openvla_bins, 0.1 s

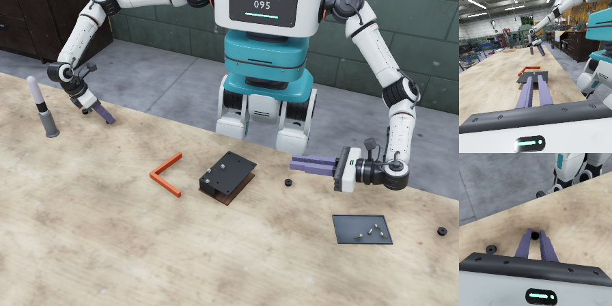R -441 -128 1455, 35 48 80, 59 55 -59, 22. L 183 26 1102, -90 -11 41, 38 -64 67, 14. Base. Camera 918, -1 -73 -68

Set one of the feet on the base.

131 126 122 128 129 130 0 137 131 127 130 131 120 72 128 128 128
